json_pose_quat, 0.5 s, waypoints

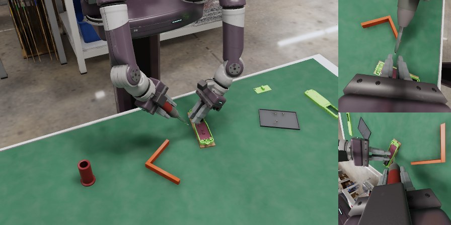R 472 -121 949, -2 58 -81, 41 -74 -54, 32. L 473 -18 867, 0 -58 -82, -100 0 0, 15. Base. Camera 1166 -463 1682, -64 32 -69, 44 90 1
{"right": {"position": [0.472, -0.121, 0.949], "rotation": [0.301, -0.930, -0.203, -0.058], "gripper": 0.032}, "left": {"position": [0.473, -0.018, 0.867], "rotation": [0.215, 0.674, -0.673, 0.215], "gripper": 0.015}, "base": [0.000, 0.000, 0.000]}

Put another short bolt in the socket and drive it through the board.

{"right": {"position": [0.488, -0.052, 0.942], "rotation": [0.171, -0.889, -0.426, 0.007], "gripper": 0.022}, "left": {"position": [0.394, 0.033, 0.834], "rotation": [0.224, 0.630, -0.716, 0.200], "gripper": 0.000}}
